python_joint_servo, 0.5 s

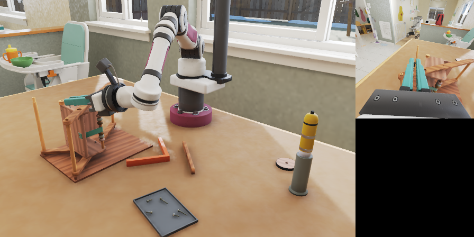R joints -30 60 66 -109 116 -91, 511 33 983, 26 -94 -22, -96 -27 0, 6. Camera 865 758 1261, -66 -64 -40, -69 72 0
arm.servo_j([-0.526, 1.040, 1.155, -1.910, 2.018, -1.582])
arm.gripper.move(0.006)

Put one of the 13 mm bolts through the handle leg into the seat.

arm.servo_j([-0.530, 0.963, 1.353, -1.870, 1.973, -1.440])
arm.gripper.move(0.000)
